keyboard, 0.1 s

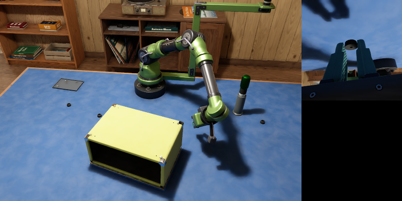R 188 742 800, -15 81 57, -96 2 -28, 20. Camera 814, -1 61 79, 100 1 0

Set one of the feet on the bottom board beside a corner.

> a15 r17 w4 i2 q7 l1 x3
